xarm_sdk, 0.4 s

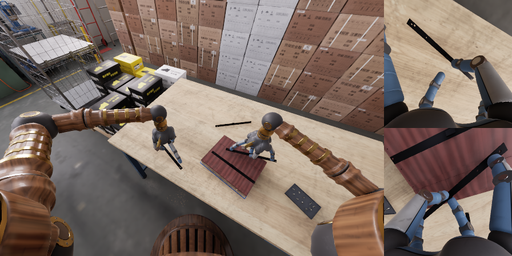R 525 -354 96, -1 -1 -100, 95 -30 0, 3, tips 0 -11 178, 116 0 177, 0 12 178, -116 0 177. L 582 160 89, 0 0 -100, -64 77 0, 28, tips 0 24 179, 145 0 158, 0 -24 179, -146 0 157. Base. Head 0 50. Camera 113 -1 830, 64 0 -77, 0 -100 0
right.set_servo_cartesian([525.0, -354.0, 96.3, -179.8, 0.5, 72.3])
right.set_gripper_position(11)
right.move_thumb(0.0, -10.6, 178.3)
right.move_index(115.5, -0.1, 177.2)
right.move_middle(0.3, 11.5, 178.4)
right.move_ring(-115.8, -0.1, 176.9)
left.set_servo_cartesian([582.5, 159.5, 89.4, 179.8, 0.2, -140.5])
left.set_gripper_position(123)
left.move_thumb(0.0, 24.1, 178.6)
left.move_index(145.4, -0.1, 157.6)
left.move_middle(0.1, -23.8, 178.6)
left.move_ring(-146.0, -0.1, 157.4)
base.move(0.0, 0.0, 0.0)
head.move(0.0, 50.1)

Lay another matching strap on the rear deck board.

right.set_servo_cartesian([526.6, -294.2, 88.6, -180.1, 0.1, 52.3])
right.set_gripper_position(0)
right.move_thumb(0.0, -1.7, 173.0)
right.move_index(116.1, -0.1, 176.5)
right.move_middle(0.2, -3.3, 169.5)
right.move_ring(-115.3, -0.1, 177.1)
left.set_servo_cartesian([582.5, 160.1, 89.3, 179.8, 0.2, -140.5])
left.set_gripper_position(124)
left.move_index(145.3, -0.1, 157.9)
left.move_middle(0.1, -24.0, 178.3)
left.move_ring(-145.9, -0.1, 157.5)
head.move(-0.1, 50.2)
